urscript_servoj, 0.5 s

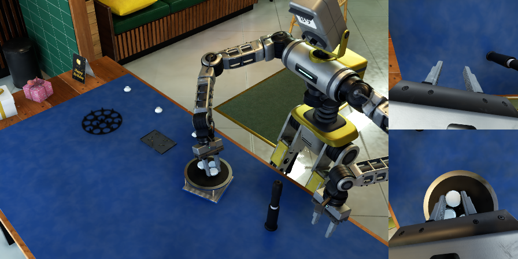R joints 78 23 -99 75 -79 55 -45, 501 -18 90, -1 42 -91, 100 3 0, 36. L joints 41 88 -48 108 -96 77 21, 382 441 174, 14 1 -99, 1 -100 -1, 50. Torso joints 427. Base. Camera 1149 983 1280, -38 -67 -64, -87 50 -1
servoj([1.3693, 0.3960, -1.7324, 1.3114, -1.3769, 0.9585, -0.7874]) # right
rq_move(171) # right
servoj([0.7194, 1.5322, -0.8320, 1.8872, -1.6842, 1.3417, 0.3600]) # left
rq_move(139) # left
set_torso([0.427])
set_base([0.000, 0.000, 0.0000])

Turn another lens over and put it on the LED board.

servoj([1.3587, 0.3897, -1.7327, 1.2946, -1.3772, 0.9535, -0.7984]) # right
rq_move(178) # right
servoj([0.7196, 1.5312, -0.8319, 1.8863, -1.6847, 1.3424, 0.3599]) # left
